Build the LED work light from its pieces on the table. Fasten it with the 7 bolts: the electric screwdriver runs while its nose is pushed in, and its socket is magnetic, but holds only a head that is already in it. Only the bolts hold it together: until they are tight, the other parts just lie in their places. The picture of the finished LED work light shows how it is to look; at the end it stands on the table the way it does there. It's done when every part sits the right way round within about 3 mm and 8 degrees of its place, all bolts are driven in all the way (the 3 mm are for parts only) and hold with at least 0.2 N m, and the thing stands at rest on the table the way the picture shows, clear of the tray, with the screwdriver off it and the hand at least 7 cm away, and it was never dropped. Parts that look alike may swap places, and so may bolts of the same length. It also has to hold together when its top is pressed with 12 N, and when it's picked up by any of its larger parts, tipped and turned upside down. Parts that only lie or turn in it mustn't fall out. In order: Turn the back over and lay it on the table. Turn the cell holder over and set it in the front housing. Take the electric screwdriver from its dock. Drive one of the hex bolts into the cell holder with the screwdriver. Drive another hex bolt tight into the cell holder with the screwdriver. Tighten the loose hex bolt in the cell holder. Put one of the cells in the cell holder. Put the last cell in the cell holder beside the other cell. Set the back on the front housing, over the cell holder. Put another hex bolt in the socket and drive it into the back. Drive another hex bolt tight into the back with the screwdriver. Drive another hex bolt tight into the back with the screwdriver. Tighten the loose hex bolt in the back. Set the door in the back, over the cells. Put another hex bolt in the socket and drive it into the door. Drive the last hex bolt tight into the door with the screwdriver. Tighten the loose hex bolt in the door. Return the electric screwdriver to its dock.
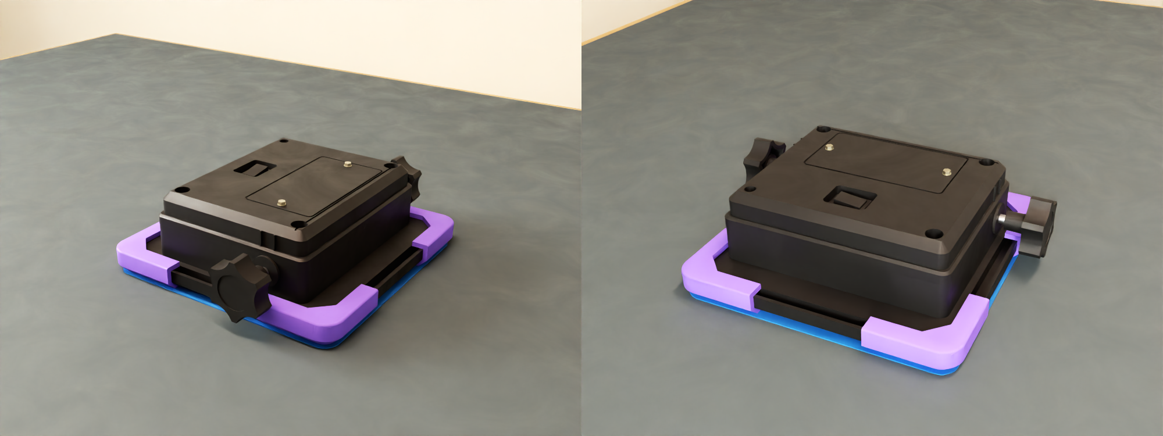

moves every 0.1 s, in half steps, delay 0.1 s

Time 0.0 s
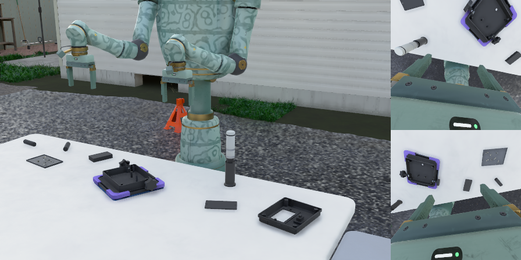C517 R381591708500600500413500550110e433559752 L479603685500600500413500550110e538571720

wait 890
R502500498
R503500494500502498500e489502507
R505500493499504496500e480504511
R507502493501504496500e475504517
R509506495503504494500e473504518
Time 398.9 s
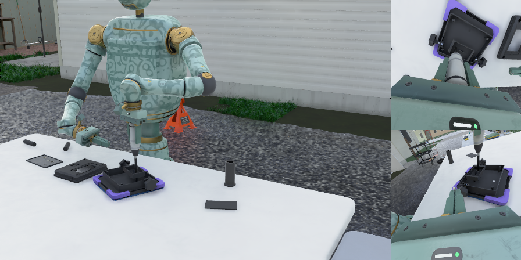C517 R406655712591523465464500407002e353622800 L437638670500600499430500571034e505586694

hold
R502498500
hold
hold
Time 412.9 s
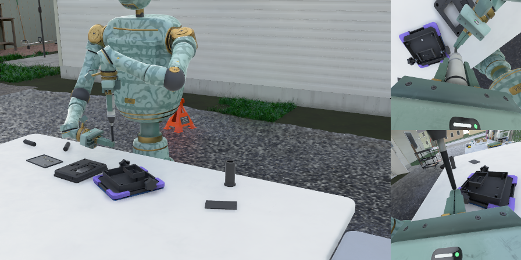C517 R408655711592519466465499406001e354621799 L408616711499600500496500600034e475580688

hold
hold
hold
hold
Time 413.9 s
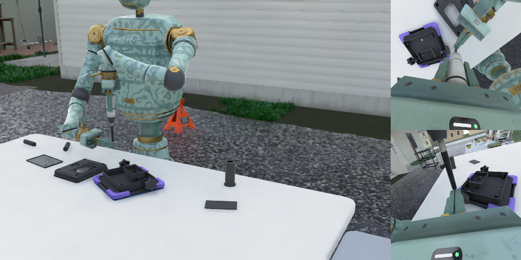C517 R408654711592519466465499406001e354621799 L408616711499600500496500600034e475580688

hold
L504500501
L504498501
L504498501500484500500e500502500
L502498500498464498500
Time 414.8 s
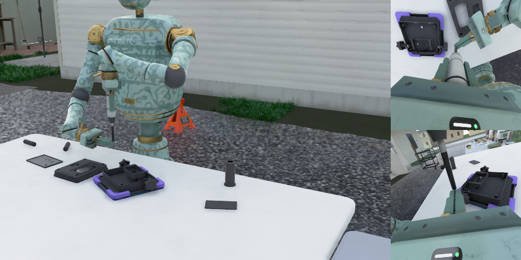C517 R408654711592519466465499406002e354622799 L408616711499600499454500589034e475577687

L502498502500446500500
L502496500500444498500
L502496500500446498500
L500496500500448500500e499486496
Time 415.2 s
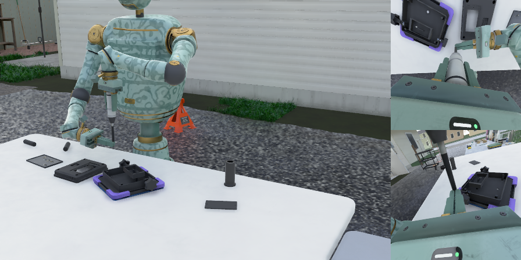C517 R408654711592519466465499406001e354622799 L408616711499600499423500564034e476572686

L500496500500446500500
L500496500500444498500
L500496500500446500500
L500498502500448500500
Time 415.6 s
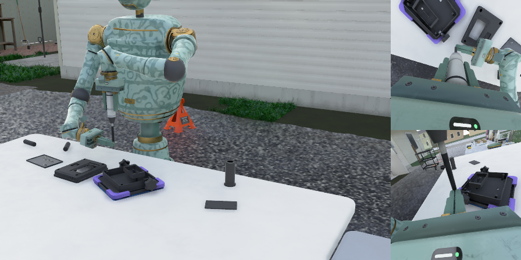C517 R408654711592519466465499406001e354622799 L408616711500600499404500529034e475569685

L502498502500474500500e498496500
L502498500500510500500
L502498500500522500500
hold
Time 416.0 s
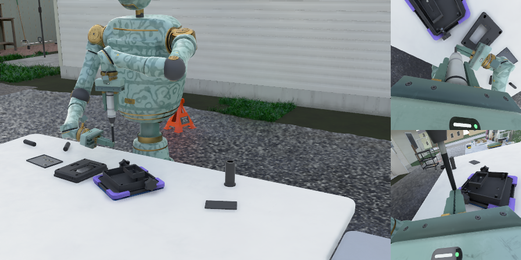C517 R408654711592519466465499406002e354622799 L408616711500600499403500525034e476569685

hold
hold
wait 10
R500498500500500500515
R500498500500500500509
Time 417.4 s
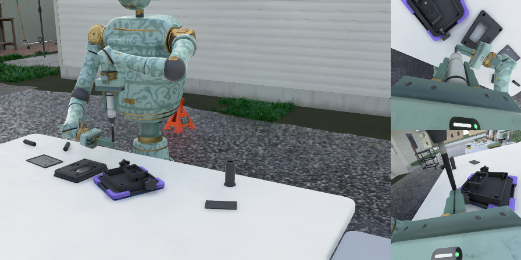C517 R408654711592519466465499406007e354622799 L408617711500600499404500526034e476569685

hold
R500500502
R493500505 L502490498500502500500
R478502511 L505478493500504500500
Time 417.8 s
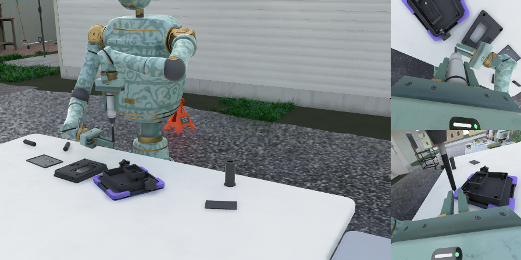C517 R408654711592519466465499406011e354622799 L409617711500600499404500526034e476569685

R459502519504502503500 L515476478500510500500
R440502528507506505500 L532486456500522500500
R426502538518516513500 L547496436500530500500
R419500545533528523500 L555500425500536500500e570520506
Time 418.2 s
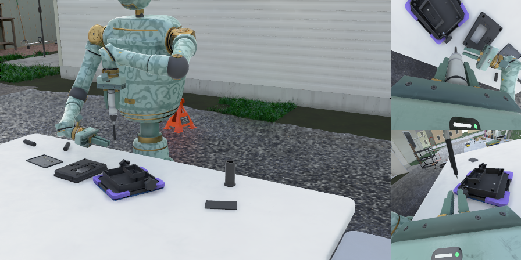C517 R398655715590523463462502408011e346621807 L413613704500600499407500538034e484568684

R418494553544538530500 L555498425498536500500
R419488557550542533500 L557498427498538500500
R421488560550542533500 L553500435498536500500
R417488559552544535500 L547506440500530498500
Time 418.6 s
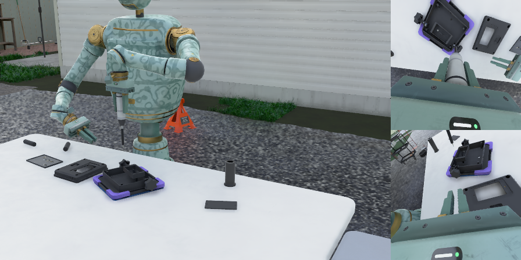C517 R381653727569555454436519426011e327609823 L425613688499600499421499561034e498571686

R415490561552544535500 L532516456500522498500
R411490560554544536500 L515526478498512500500e512528512
R409490562554544536500 L505532495
R408486564554544536500 L502530502
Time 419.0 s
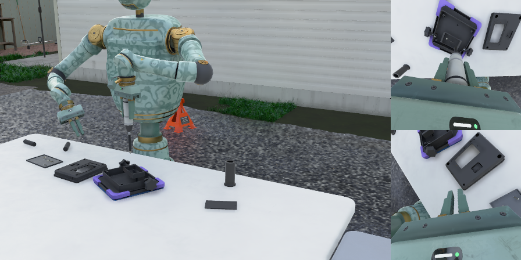C517 R363651739537585463411521459011e316597827 L430618680499600499430500571034e502576689

R415484563552542535500 L502530502
R423482560548538533500 L502532502
R439484550541530528500 L502530502
R454486538531522521500 L500526502
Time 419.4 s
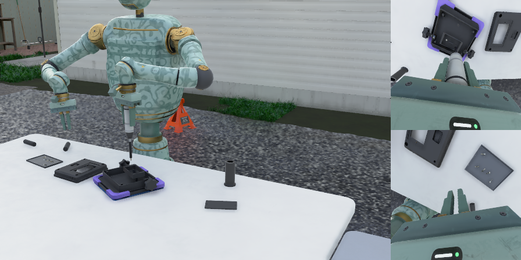C517 R346648752508599488401507492011e311589824 L431625680499600499430500571034e502580690

R475490523521514511500 L499518504
R488496511
hold
hold
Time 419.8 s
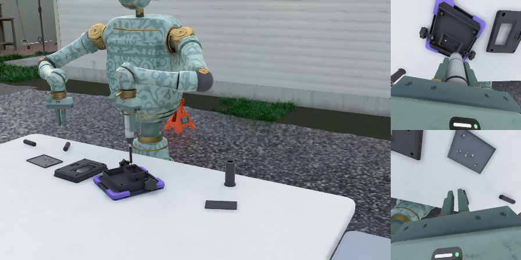C517 R341646756500600500400500501011e310587822 L431629681499600499430500571034e502582691

hold
hold
hold
hold
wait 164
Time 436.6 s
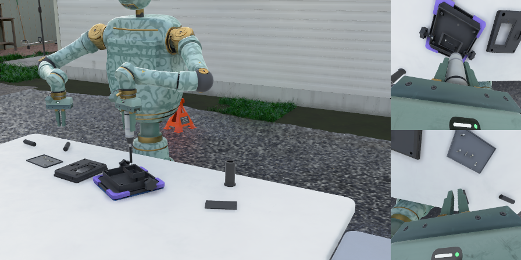C517 R341646756500600500400500501011e310587822 L431629681499600499430500571034e502582691

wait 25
L500500500
L500508500
L500514500
L500516500
L500516500
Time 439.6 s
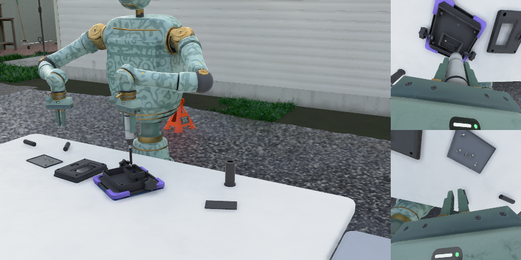C517 R341646756500600500400500501011e310587822 L431631681499600499430500571034e502584692

L500516502
L502512502
L502506500
L502504500
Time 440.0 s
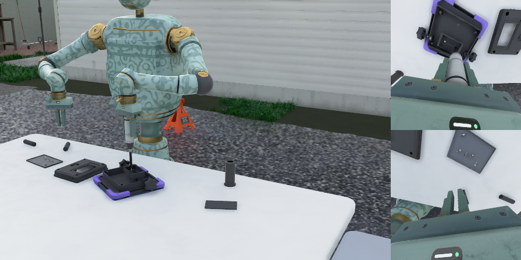C517 R341646756500600500400500501011e310587822 L431635680499600499430500571034e502585693

L502502502
L502502502
hold
hold
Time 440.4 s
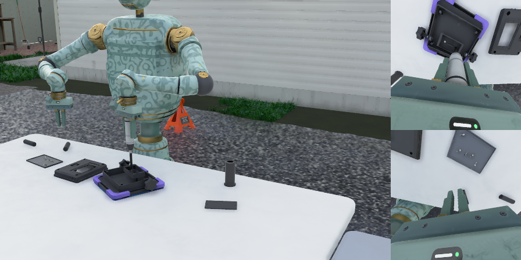C517 R341646756500600500400500501011e310587822 L431636681499600499430500571034e502586693

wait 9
L498498500
L498502500
L498506500
L500508500
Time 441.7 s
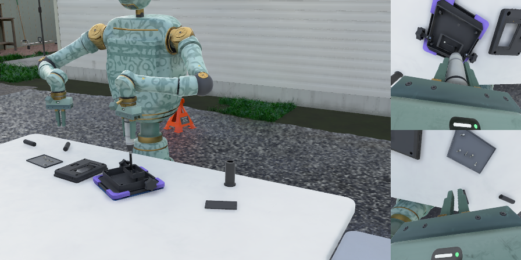C517 R341646756500600500400500501011e310587822 L430637680499600499430500571034e502586693

L500508500
L500510500
hold
hold
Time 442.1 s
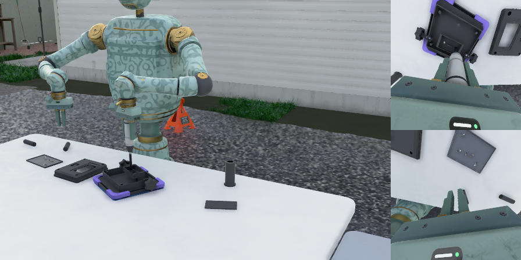C517 R341646756500600500400500501011e310587822 L430638680500600499430500571034e502587693

L502506500
hold
L502506502
hold
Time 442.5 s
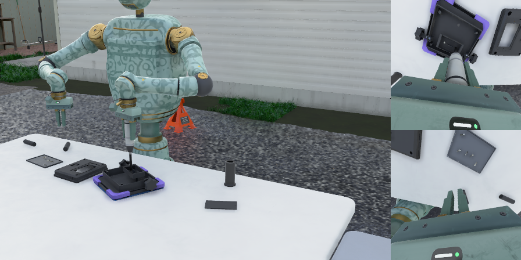C517 R341646756500600500400500501011e310587822 L430638680499600499430500571034e502587693

L499506504
hold
L500506502
hold
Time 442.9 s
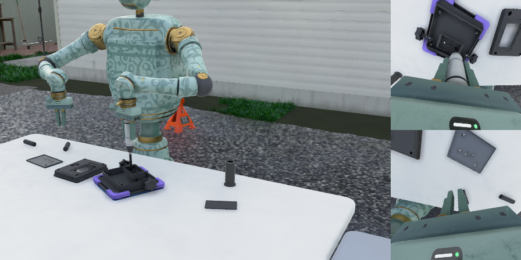C517 R341646756500600500400500501011e310587822 L430638681500600498430501571034e502587693

L500508500
hold
hold
L500504502
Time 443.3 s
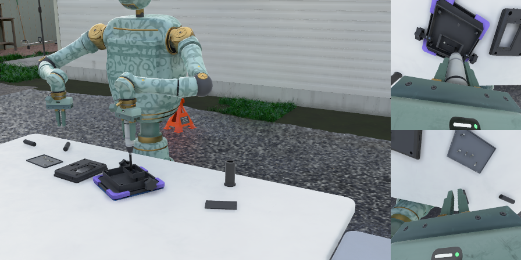C517 R341646756500600500400500501011e310587822 L430638680500600499430501571034e502587693

L500502502
L500502502
L500502502
hold
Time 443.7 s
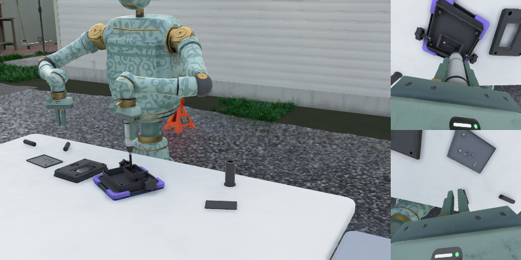C517 R341646756500600500400500501011e310587822 L430638680500600499430501571034e501587693

hold
hold
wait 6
L500504502
L500508502
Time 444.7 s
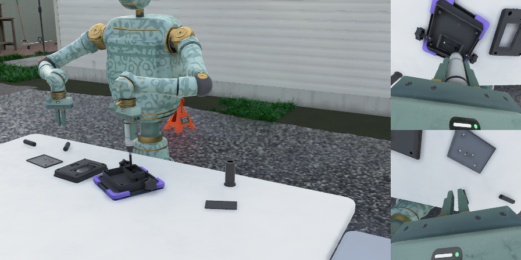C517 R341646756500600500400500501011e310587822 L430638680500600499430501571034e501587693

hold
hold
L500506502
hold
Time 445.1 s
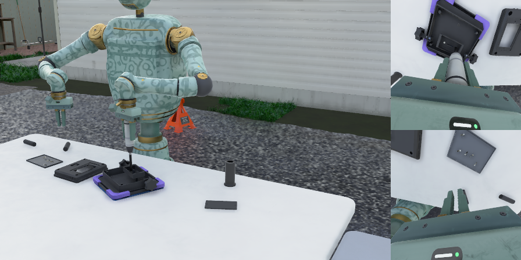C517 R341646756500600500400500501011e310587822 L430638680500600498430501571034e501587693

hold
L500506500
hold
L500506502
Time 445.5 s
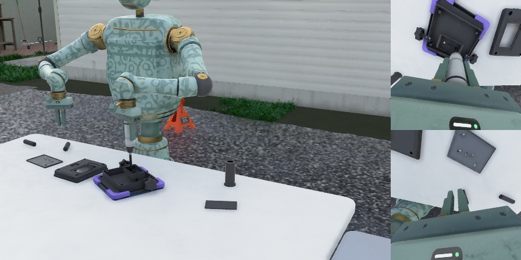C517 R341646756500600500400500501011e310587822 L430638680500600499430501571034e501587693

hold
L500508502
hold
hold
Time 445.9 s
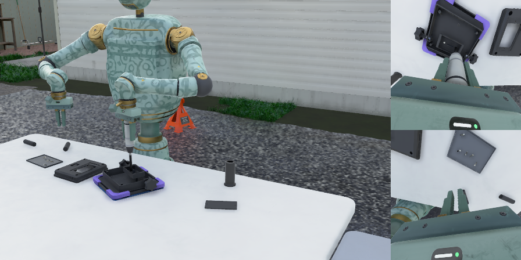C517 R341646756500600500400500501011e310587822 L430639680500600499430501571034e501587693

L500506502
hold
hold
hold
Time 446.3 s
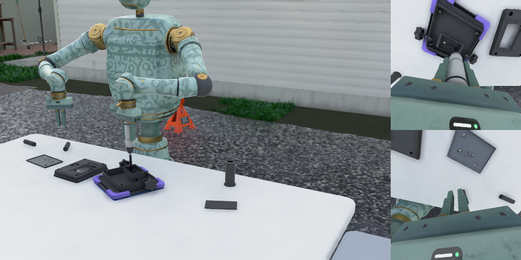C517 R341646756500600500400500501011e310587822 L430639680500600499429501571034e501587693

hold
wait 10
L500502502
L500494502
L499482504
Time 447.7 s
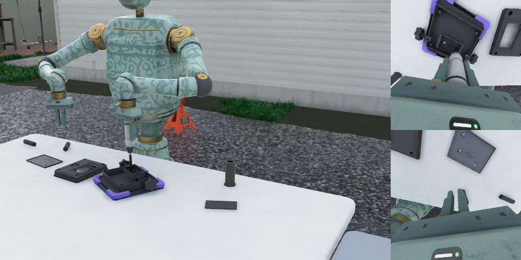C517 R341646756500600500400500501011e310587822 L430638680500600499429501571034e501587693

L501464504
L507450495e507480491
L517456476
L526472459
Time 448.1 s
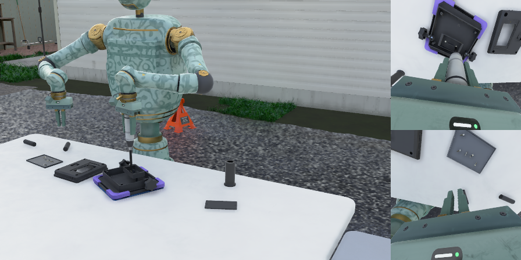C517 R341646756500600500400500501011e310587822 L432630679499600499430500571034e503583692

L532488446
L529502454500500500500
L516514474
L507516493
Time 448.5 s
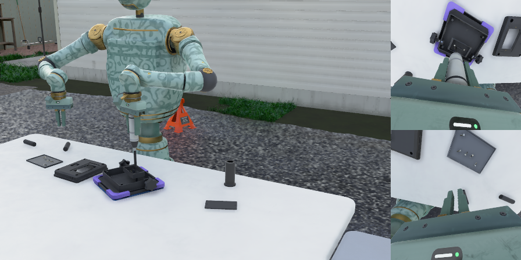C517 R341646756500600500400500501011e310587822 L437631670499600499430500571034e506582692

L502508500
hold
hold
hold
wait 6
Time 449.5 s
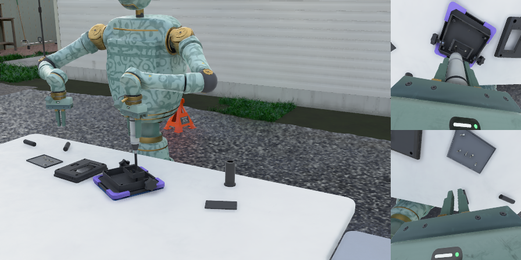C517 R341646756500600500400500501011e310587822 L437632670499600499430500571034e506583692

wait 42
L500504502
L500514502
L500518500
L502516500
L500510500
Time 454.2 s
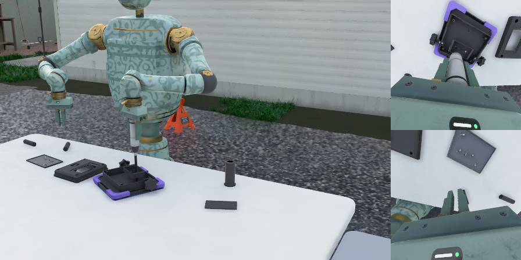C517 R341646756500600500400500501011e310587822 L437635669499600499430500571034e506585693

L500506502
L500504502
L500504502
L500506500
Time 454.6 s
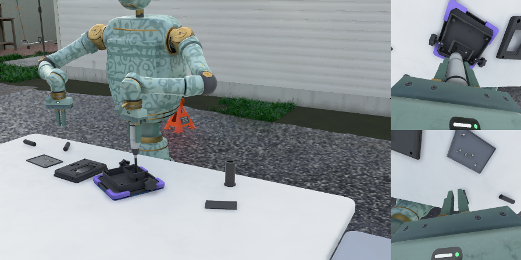C517 R341646756500600500400500501011e310587822 L437637670499600499430500571034e506585693

L500508500
L500510500
L500510502
L500508502
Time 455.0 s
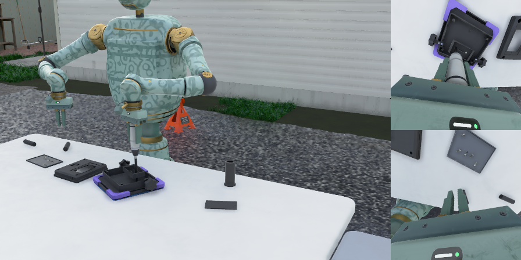C517 R341646756500600500400500501011e310587822 L437638670500600499430500571034e505586694

hold
hold
hold
hold
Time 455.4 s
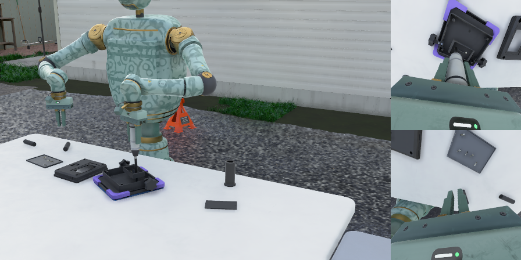C517 R341646756500600500400500501011e310587822 L437638670500600499430500571034e505586694

hold
L502506502
hold
hold
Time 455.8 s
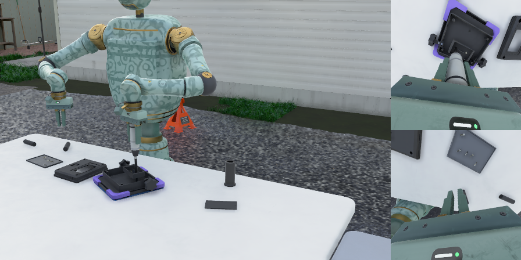C517 R341646756500600500400500501011e310587822 L437638670499600499430500571034e506586694

L500506500
hold
hold
hold
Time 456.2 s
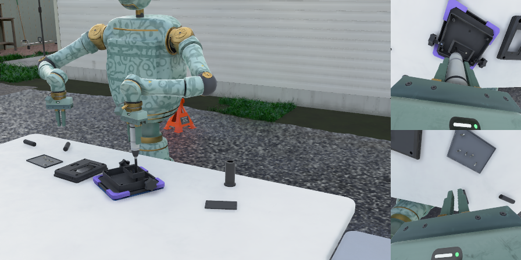C517 R341646756500600500400500501011e310587822 L437639670499600499430500571034e506586694

L502508500
hold
L500506502
hold
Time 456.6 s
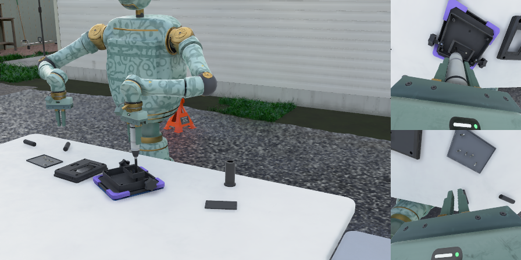C517 R341646756500600500400500501011e310587822 L437639670499600499430500571034e506586694

hold
hold
hold
hold
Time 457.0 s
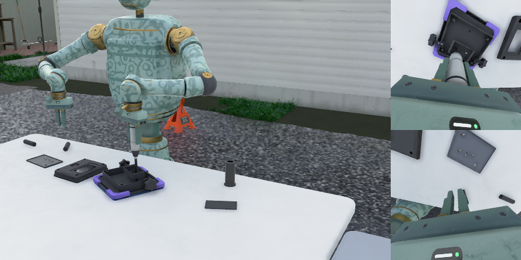C517 R341646756500600500400500501011e310587822 L437639670499600499430500571034e506586694

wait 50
R500500500500500500505
R491500507500502500500 L500500502
R477504517500508500506 L502492502
R459508531500514500500 L505474505
R443514545500518500510 L513456508500498500500
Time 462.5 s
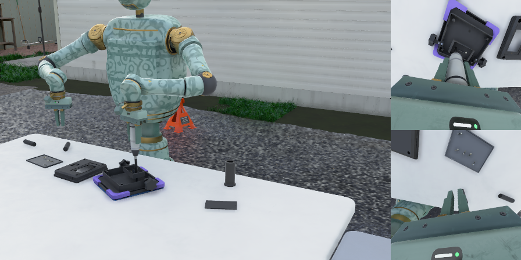C517 R338647759500600500400500504017e309585826 L437638670499600499430500571034e507585694

R434518553500522500500 L536442515502490498500
R430522555500524500504 L563444525502484498500
R428522555500524502500 L582450532502480500500
R426520556500524502504 L586452534502480500500
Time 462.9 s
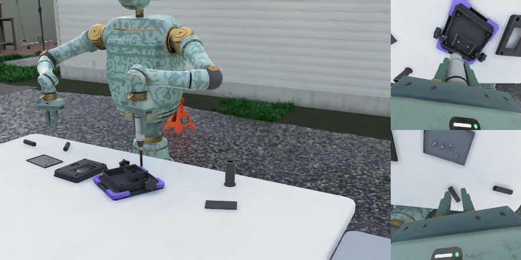C517 R324651769500600500402500521025e308578839 L446627674499600499424500565034e518576695

R423518560500526500500 L584452534502480498500
R423516560500526500504 L580454533502480498500
R421516558500526500500 L565462527500484498500
R422516556500526500505 L544474520500490498500
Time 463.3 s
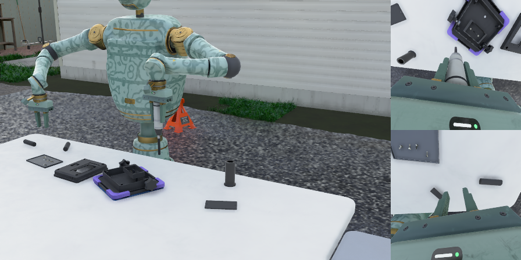C517 R307655782500600500408500538033e308570848 L463618680499600500416500554034e534566702

R420518555500524500500 L521484511502494498500
R421518558500524502500 L507492505
R430524555500522502500
R443530549500520500500
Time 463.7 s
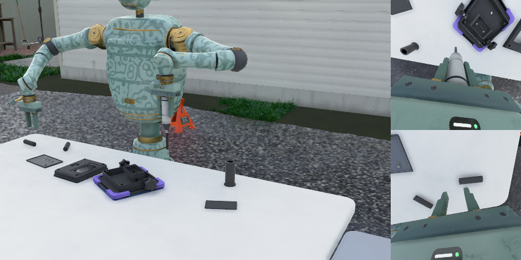C517 R291659793500600500416500555038e309566852 L467615682500600501414500551034e536563704

R463532531500512500500
R484530510500506502505
R496522499
hold
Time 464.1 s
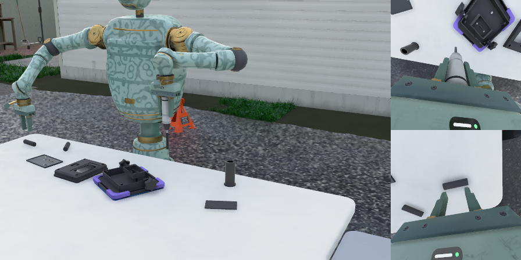C517 R284666798500600500421500561043e309569851 L467615682500600501414500551034e536563704

R502500502500500500497
R502500502
hold
hold
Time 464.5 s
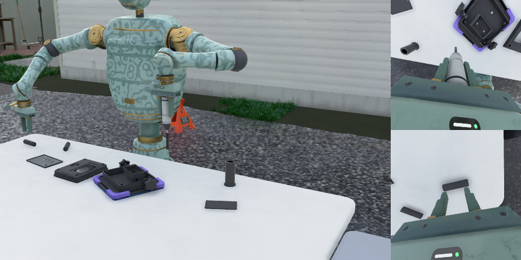C517 R284667798500600500421500561040e309569851 L467615682500600501414500551034e536563704

hold
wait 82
R500500500500500500522
R500512500493498505500
R502526502486498512534
